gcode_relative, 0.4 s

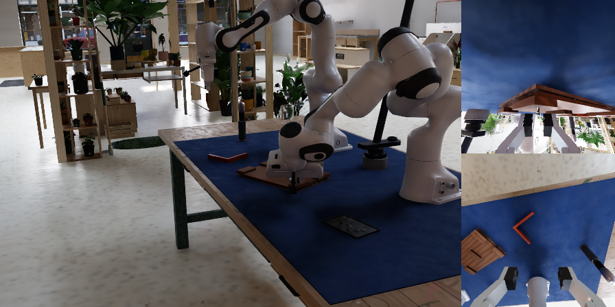R 591 -454 330, 0 0 -100, -17 -99 0, 50. L 439 144 46, -31 -52 -80, 87 -49 -2, 12. Camera 1181 1678 610, -30 -92 -26, -95 32 -3

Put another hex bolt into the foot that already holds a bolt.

T2 G91 G1 X13.7 Y39.9 Z18.9 A11.0 B6.8 C3.8 S8.1
